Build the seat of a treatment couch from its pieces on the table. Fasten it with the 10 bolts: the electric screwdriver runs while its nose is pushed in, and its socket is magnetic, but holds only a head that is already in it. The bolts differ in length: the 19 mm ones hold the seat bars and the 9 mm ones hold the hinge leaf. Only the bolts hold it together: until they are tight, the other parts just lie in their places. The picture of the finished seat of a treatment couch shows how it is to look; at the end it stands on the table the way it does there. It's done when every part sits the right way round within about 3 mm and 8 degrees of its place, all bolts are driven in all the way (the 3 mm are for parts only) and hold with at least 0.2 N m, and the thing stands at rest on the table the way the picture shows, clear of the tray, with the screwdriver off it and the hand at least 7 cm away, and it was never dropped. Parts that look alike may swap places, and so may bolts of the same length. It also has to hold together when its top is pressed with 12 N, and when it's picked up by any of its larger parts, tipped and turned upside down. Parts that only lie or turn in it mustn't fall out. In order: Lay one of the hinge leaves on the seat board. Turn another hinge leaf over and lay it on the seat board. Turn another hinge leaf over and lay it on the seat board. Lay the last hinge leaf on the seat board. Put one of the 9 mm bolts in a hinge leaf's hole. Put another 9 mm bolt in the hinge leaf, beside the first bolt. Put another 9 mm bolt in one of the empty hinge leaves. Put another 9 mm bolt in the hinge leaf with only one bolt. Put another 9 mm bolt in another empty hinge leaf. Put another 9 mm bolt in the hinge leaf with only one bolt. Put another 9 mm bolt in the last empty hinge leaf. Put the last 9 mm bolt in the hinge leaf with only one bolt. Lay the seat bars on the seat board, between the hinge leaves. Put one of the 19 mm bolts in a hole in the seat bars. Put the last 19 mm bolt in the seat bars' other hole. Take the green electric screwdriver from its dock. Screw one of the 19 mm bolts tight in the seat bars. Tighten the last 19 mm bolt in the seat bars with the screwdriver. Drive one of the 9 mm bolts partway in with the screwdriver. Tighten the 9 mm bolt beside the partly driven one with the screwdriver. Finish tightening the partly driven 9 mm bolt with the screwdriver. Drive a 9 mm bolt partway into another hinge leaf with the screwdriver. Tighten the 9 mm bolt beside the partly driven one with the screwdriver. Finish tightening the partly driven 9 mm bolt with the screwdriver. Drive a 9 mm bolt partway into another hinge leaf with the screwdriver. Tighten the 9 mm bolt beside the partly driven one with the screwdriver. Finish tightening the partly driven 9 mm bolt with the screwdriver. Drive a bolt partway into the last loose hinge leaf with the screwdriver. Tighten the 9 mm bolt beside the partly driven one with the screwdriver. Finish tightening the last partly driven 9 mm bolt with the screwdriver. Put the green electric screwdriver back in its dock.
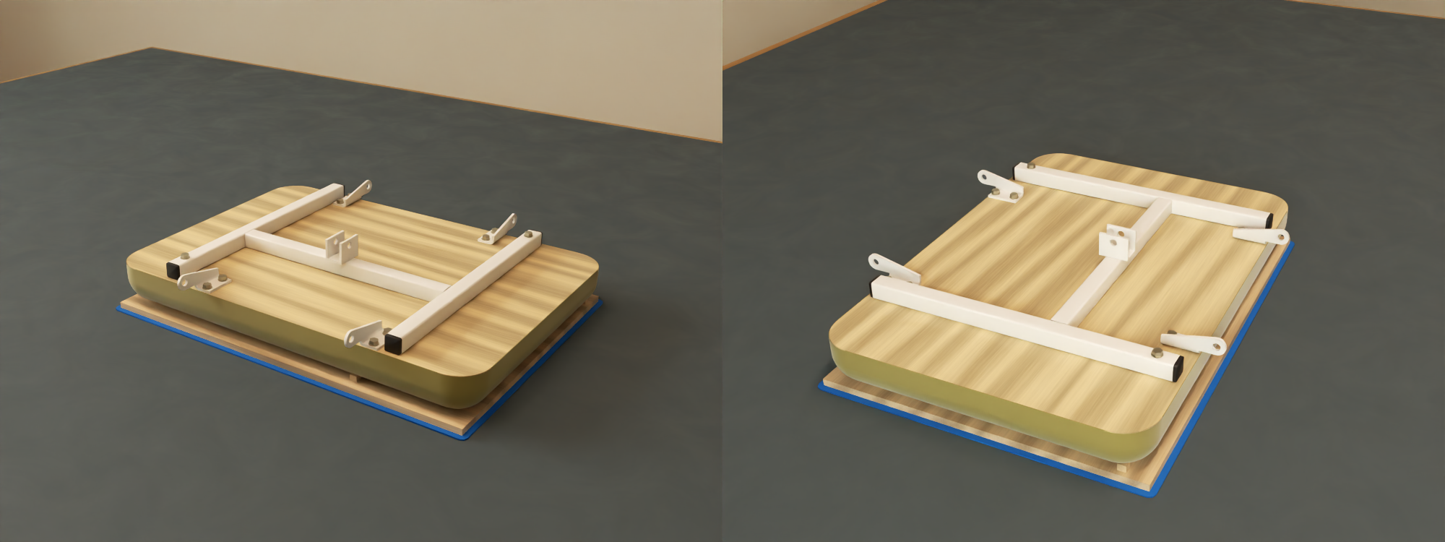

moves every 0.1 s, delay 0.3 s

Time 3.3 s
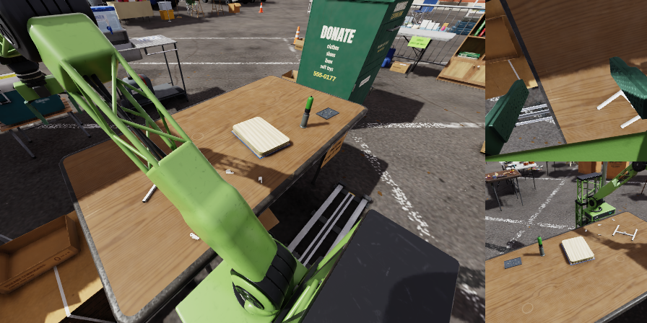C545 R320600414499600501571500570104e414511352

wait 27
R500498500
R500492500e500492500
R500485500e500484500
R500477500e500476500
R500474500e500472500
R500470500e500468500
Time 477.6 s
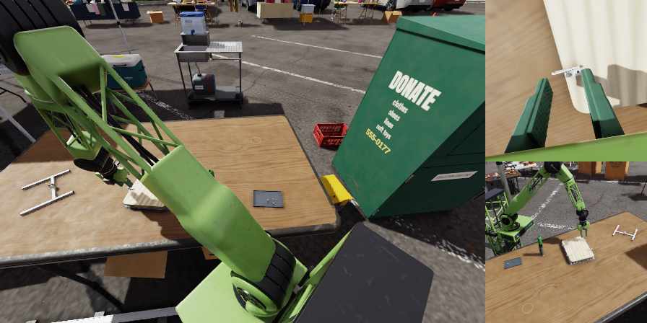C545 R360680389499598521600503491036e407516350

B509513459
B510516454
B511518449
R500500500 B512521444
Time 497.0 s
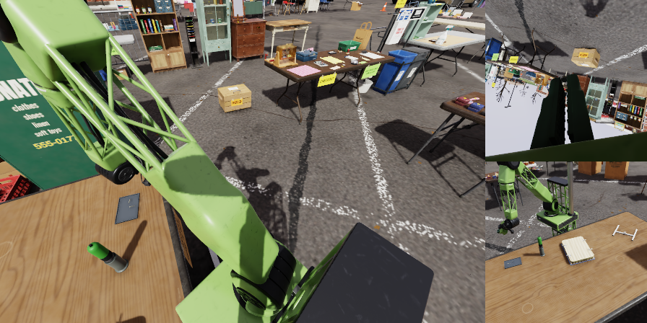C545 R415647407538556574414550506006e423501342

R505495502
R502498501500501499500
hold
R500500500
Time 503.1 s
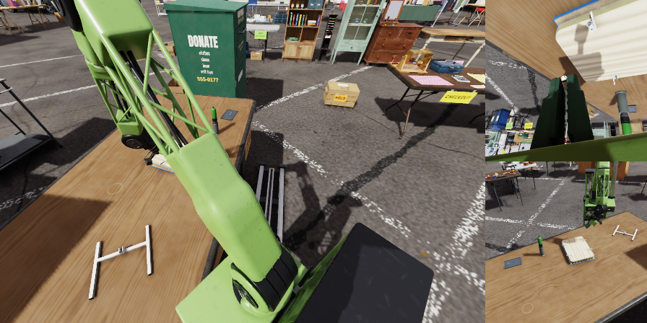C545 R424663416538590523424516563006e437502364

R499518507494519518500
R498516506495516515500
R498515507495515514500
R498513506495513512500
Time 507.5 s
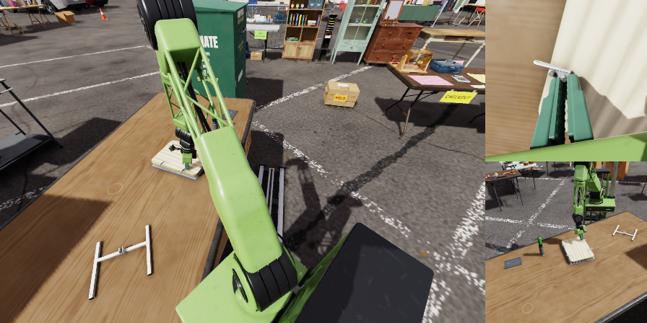C545 R422690425477597494482502598006e453519398

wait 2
R500500500
R500499500
hold
R501500501
R501501501
R500502500
hold
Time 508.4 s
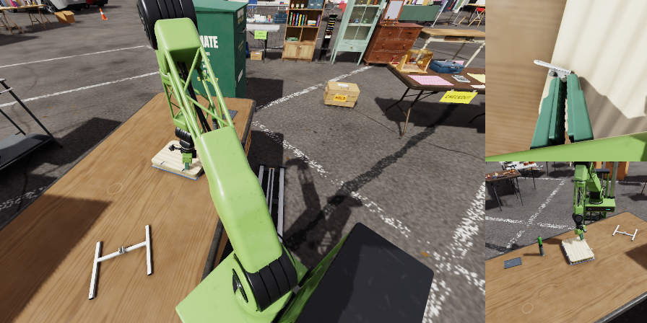C545 R422690425477597494482502598006e453518397

R500502500
hold
hold
hold
hold
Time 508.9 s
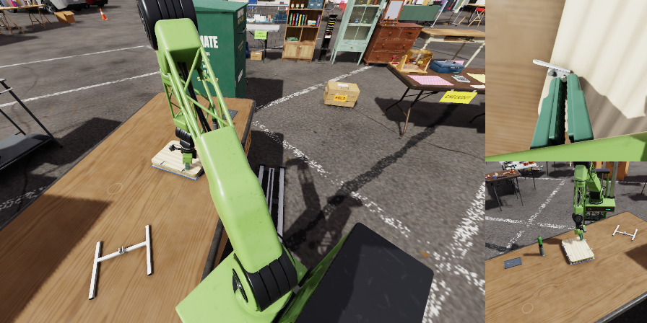C545 R422690426477597494482502598006e453519398

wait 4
R500500500
R499499500
hold
R499500500
hold
R500502500
R500502500
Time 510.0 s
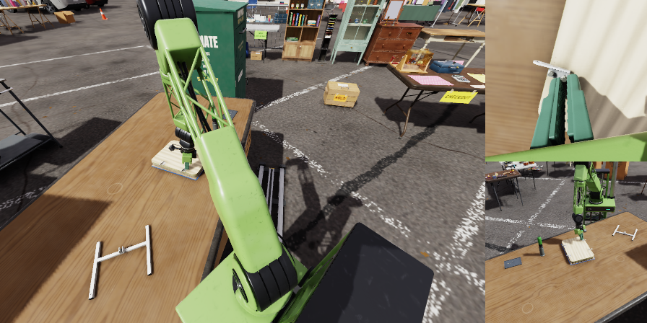C545 R421690425477597494482502598006e453518397

R500502500
hold
hold
hold
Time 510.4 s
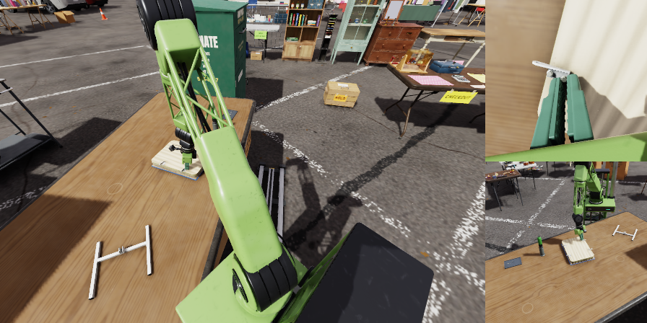C545 R421691425477597494482502598006e453519398

hold
hold
hold
R500501500
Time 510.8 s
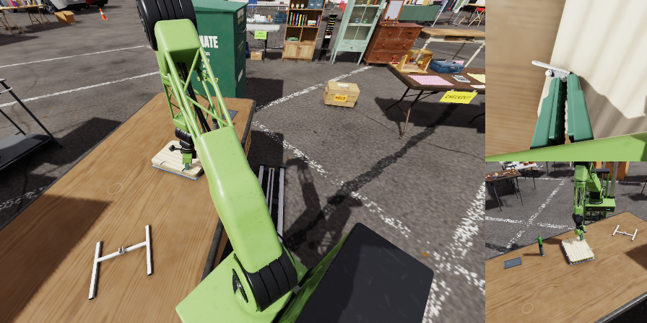C545 R421691425477597494482502598006e453519398

R500502500
R500503500
R500503500
hold
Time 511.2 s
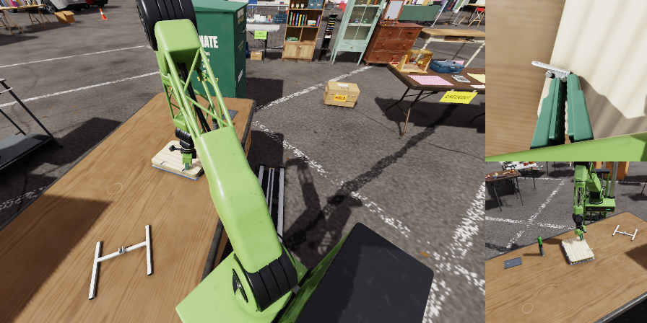C545 R421691425477597494482502598006e453519398

hold
hold
hold
hold
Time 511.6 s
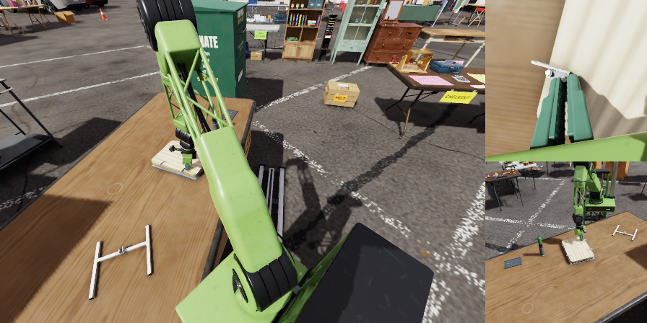C545 R421691426477597494482502598006e452520398

hold
hold
hold
R500500500
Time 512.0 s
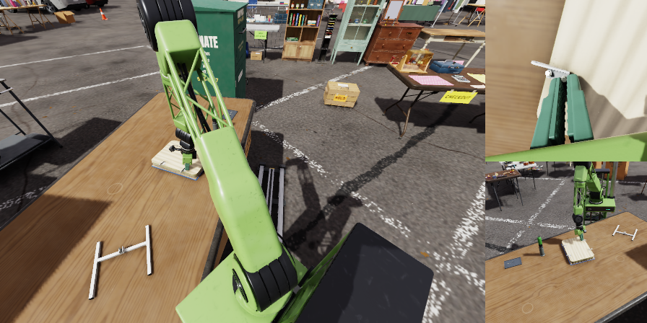C545 R421691426477597494482502598006e452519398

R500499500
R500498499
hold
R500501500
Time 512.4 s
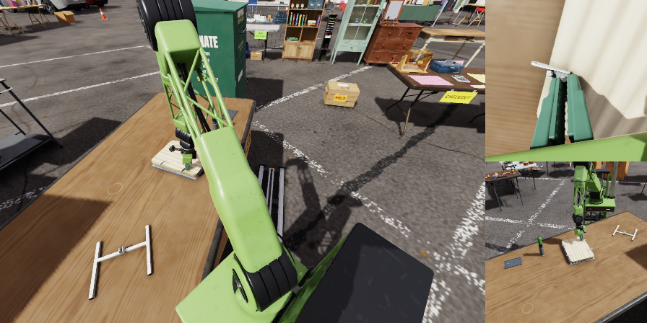C545 R421691425477597494482502598006e452519398

R500502500
R500502500
R500502500
R500502500
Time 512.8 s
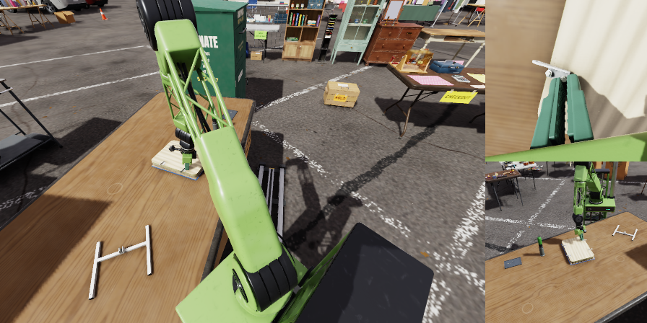C545 R422691425477597494482502598006e452519398

hold
hold
hold
hold
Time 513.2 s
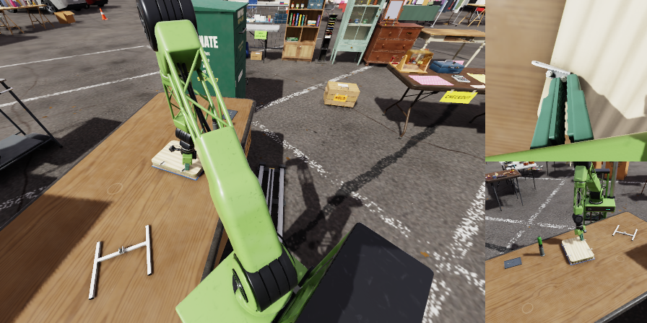C545 R421691425477597494482502598006e452519398

hold
hold
hold
R500500500
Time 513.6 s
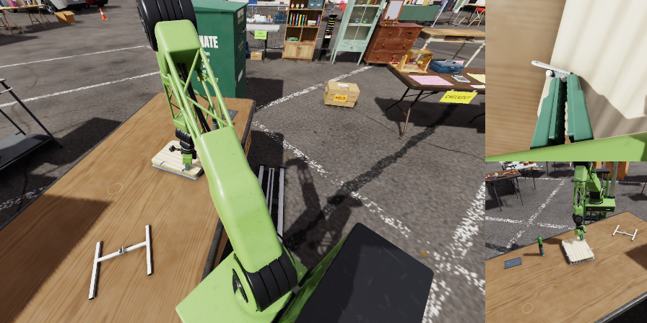C545 R421691425477597494482502598006e452519398

R500499500
hold
hold
hold
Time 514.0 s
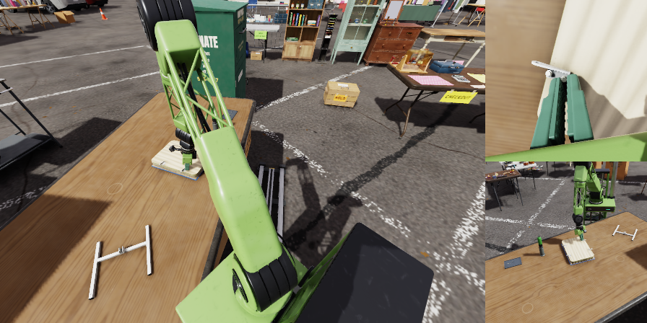C545 R422691425477597494482502598006e452519398

R500501501
R500502501
R500502500
R500502499
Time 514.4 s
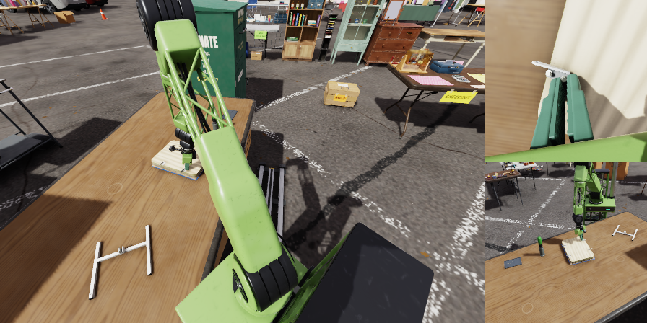C545 R421691425477597494482502598006e452519398

hold
hold
hold
hold
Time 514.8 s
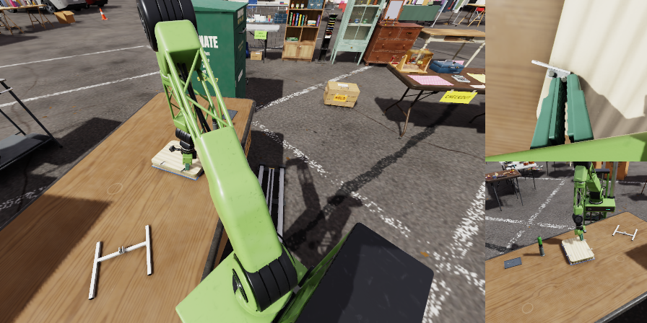C545 R422692426477597494482502598006e452520398

hold
R500501500499500500504
hold
R500501500500500500500
hold
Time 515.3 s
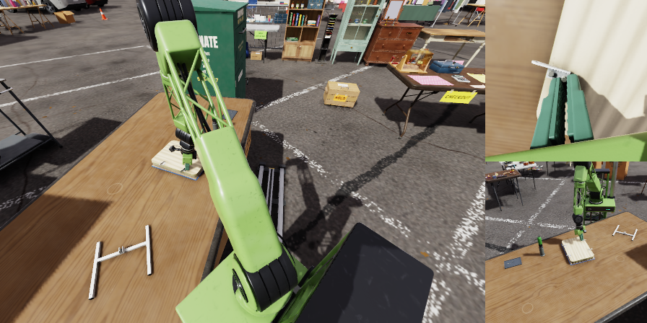C545 R422692426477597494482502598010e452520398

R500500499
R500498499
R500495500
R500492501
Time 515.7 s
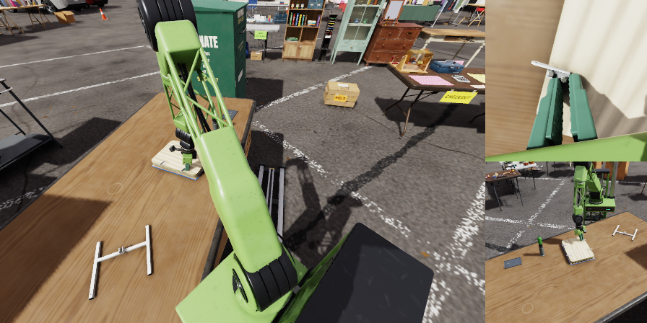C545 R422692425477597494482502598010e452520398

R500489500500500500526
R500488500
R500488500
R500492500
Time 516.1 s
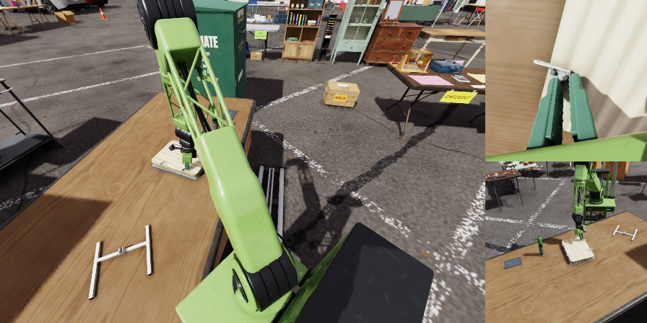C545 R422688425477597494482502598010e454517396

R500496500
hold
hold
hold
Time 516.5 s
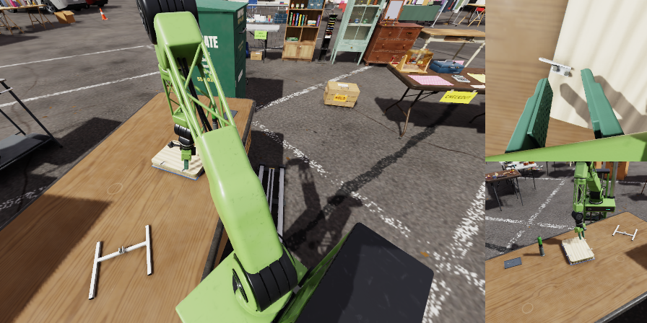C545 R422685426477597494482502598036e455515394

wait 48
R499499499
R499499499500501500500
R497497497499504499500
R495495495497508499524
R491492491496512498500
R489491489496516497500
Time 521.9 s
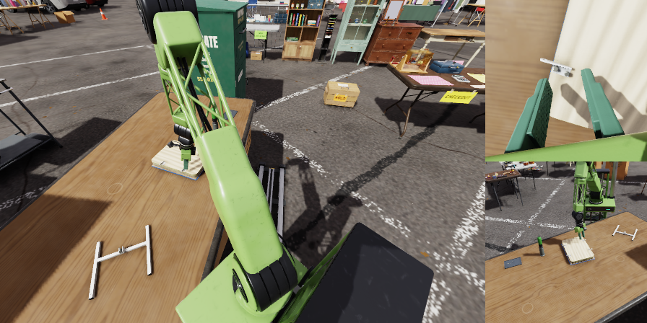C545 R421685425477597494483502599036e454514393

R486491487495519497500
R486492486495520497500
R485494485495521496500
R485496484494523496500
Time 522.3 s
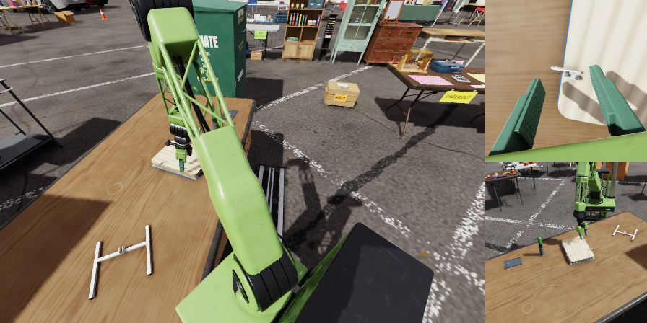C545 R418682422479598493500507600061e453512390

R484499484494523496500
R484500484495524495500
R483501483496524495500
R483502483496524496500
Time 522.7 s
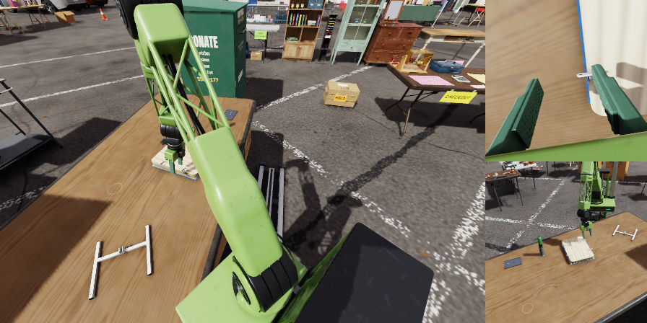C545 R411679415482598491536515592060e446510383

R483503484496524496500
R483503484497525495500
R483503484497525495500
R483503483497525495500
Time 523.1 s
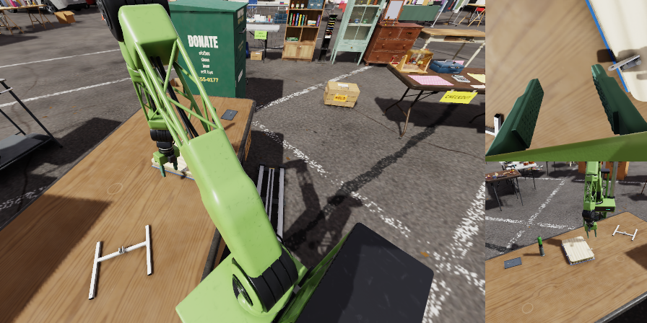C545 R405679408486599491563516576060e441510379

R483503484498524496500
R482503484499524496500
R483503484499525496500
R483503484499525496500
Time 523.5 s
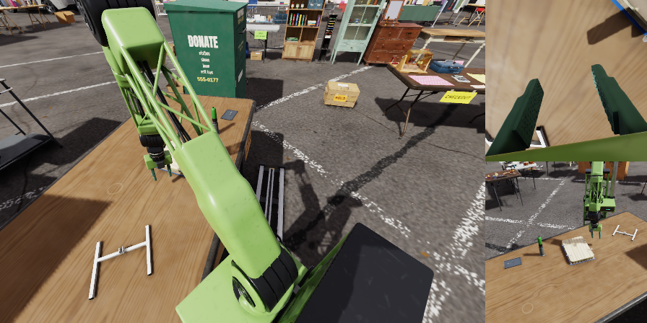C545 R397681400490599491589513543060e432511373

R483503484499524496500
R483503485500524496500
R484503484500525496500
R484503484500525497500
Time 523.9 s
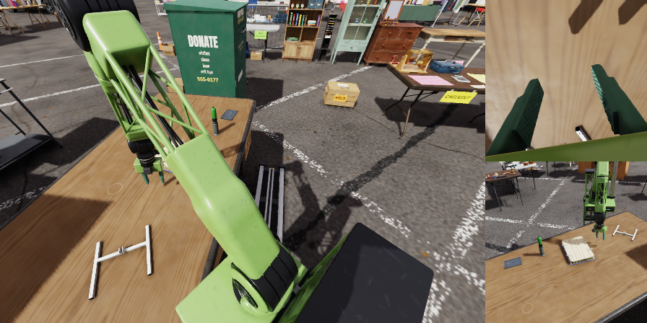C545 R391682394493599493599508512060e426512369

R483503484501524497500
R483503484501524497500
R483503485501524498500
R483503486502524499500
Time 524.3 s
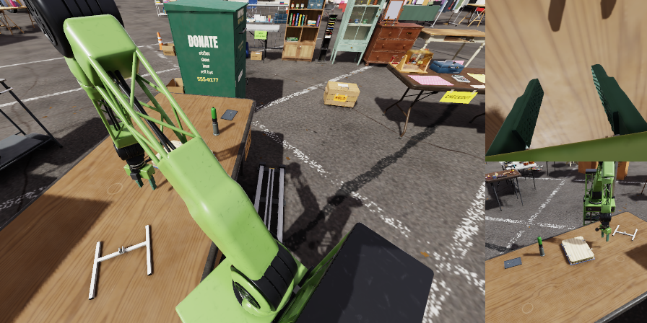C545 R383683386497600495596502472060e418514361

R484503486502524499500
R485502486502522499500
R487502489501518499500
R490502490501514499500
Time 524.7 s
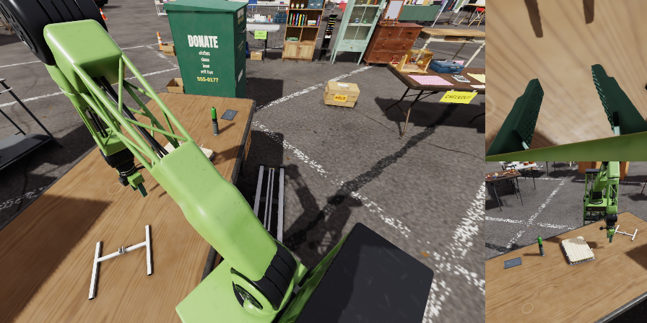C545 R376685380498600498583500444060e414515357

R495502494501509499500
R497501497500505500500
hold
R500500500
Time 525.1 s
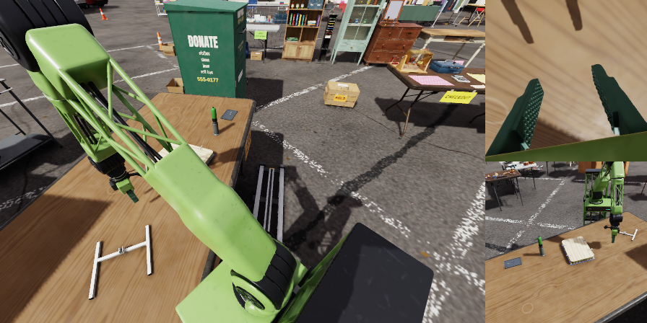C545 R370686375500600501563501422060e408516352

hold
hold
hold
hold
B499500500
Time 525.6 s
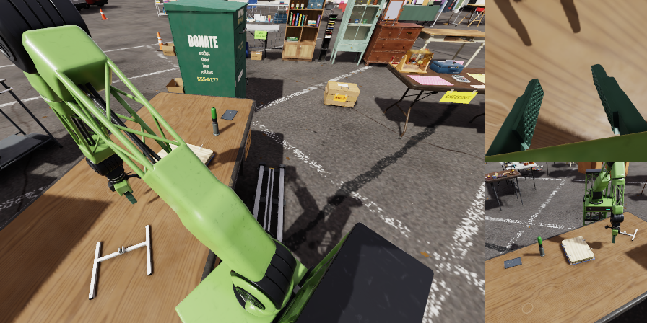C545 R370686374500600501560501420060e408516352

B496505498
B491513494
B485521489
B479529485
B473536481
B467542479
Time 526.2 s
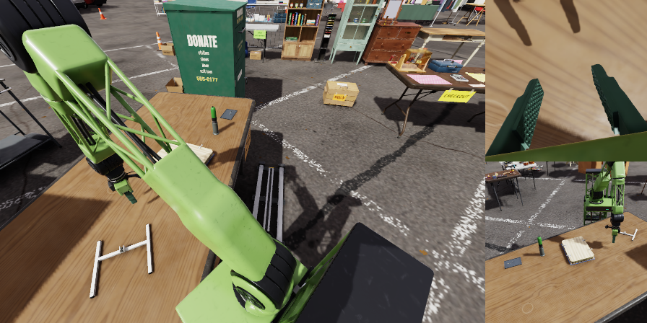C545 R370686374500600501560500420060e409516351

B463547476
B460550474
B456551473
B454551472
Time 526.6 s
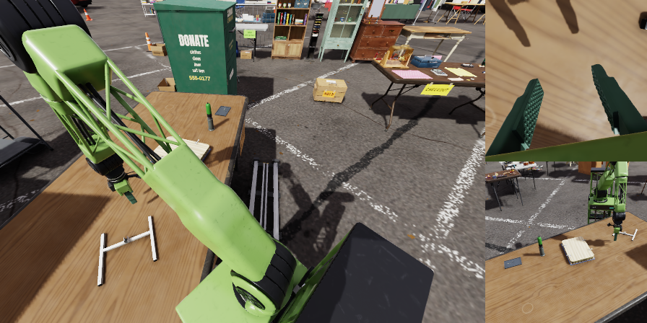C545 R370686374500600501560500420060e409516349

B454550472
B454548473
B456544475
B458540477
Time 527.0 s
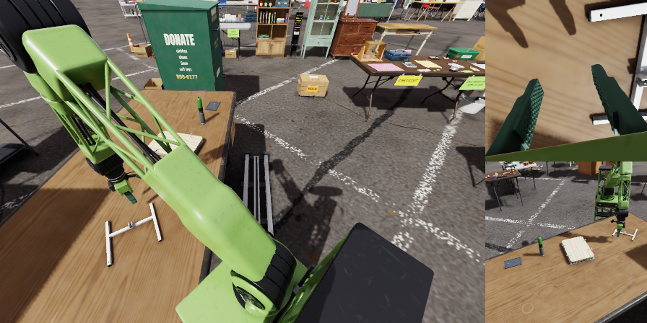C545 R370686374500600501560501420060e408516352

B462535479
B468529482
B474522486
B481515490
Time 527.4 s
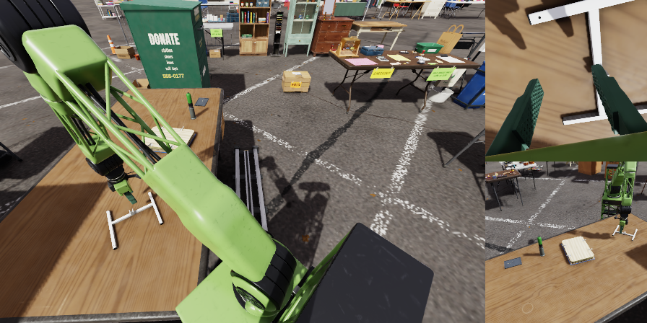C545 R370686374500600501560501420060e409516350

B490509494
hold
hold
hold
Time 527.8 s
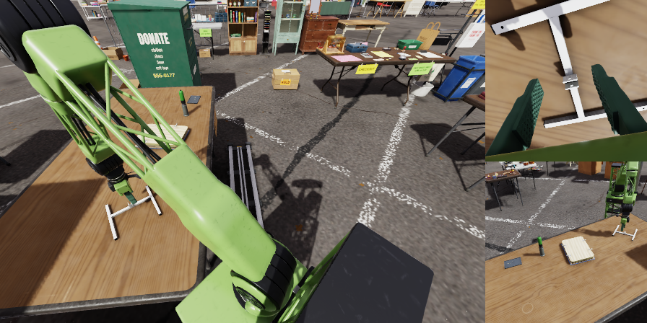C545 R370685374500600501560501420060e408516352

hold
hold
hold
hold
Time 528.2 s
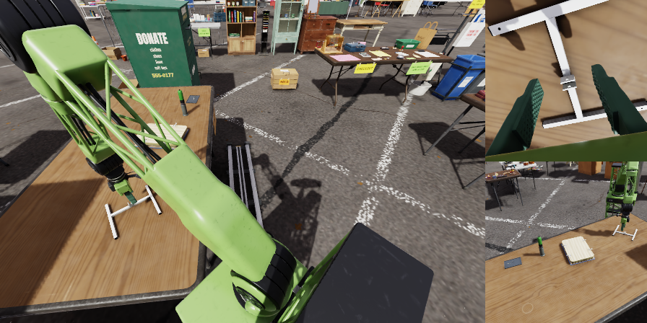C545 R370686374500600501560501420060e408516352

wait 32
R500501500
R500502500
R500506501500500500470
R499512501
R499517501500499500500
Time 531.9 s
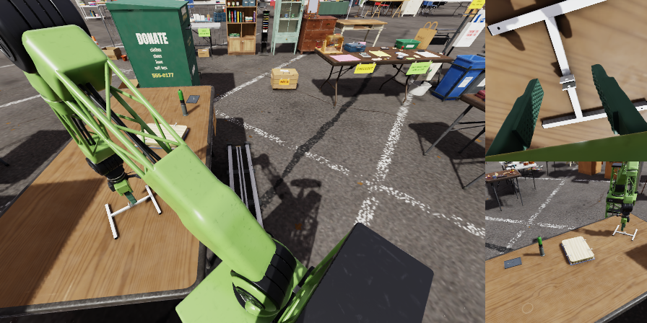C545 R370686374500600501560501420060e408516352

R499520501
R500520501501500500495
R500520501
R500516500500500500500
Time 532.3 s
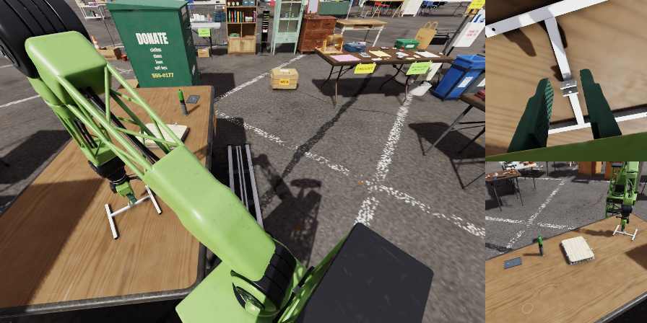C545 R370691375500600501561500421030e404521354

R500513501
R500509500
R500504500
R500501500
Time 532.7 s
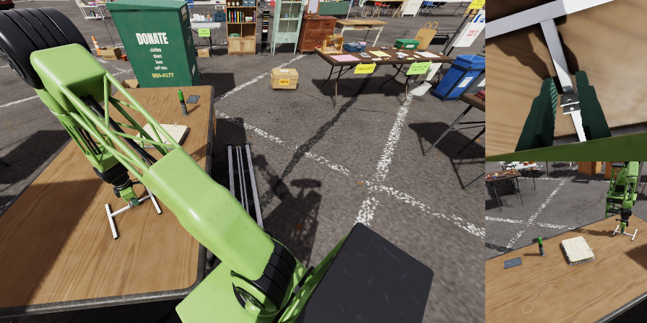C545 R370699375500600501561501421024e400527357

hold
R500500500500500500476
hold
hold
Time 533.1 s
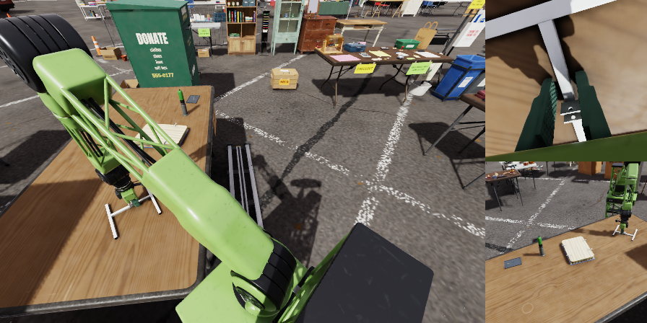C545 R370701375500600501561501421024e400528357

hold
hold
hold
hold
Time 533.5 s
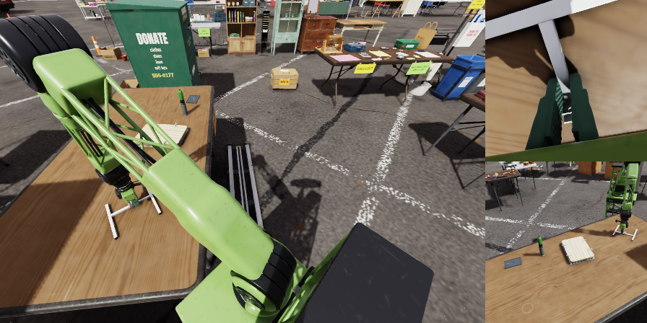C545 R369701375500600501561501421011e400528357

hold
hold
hold
hold
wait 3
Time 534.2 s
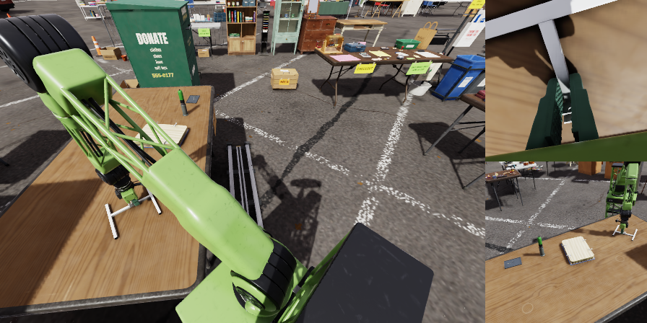C545 R370701375500600501561501421011e400528357

hold
hold
hold
hold
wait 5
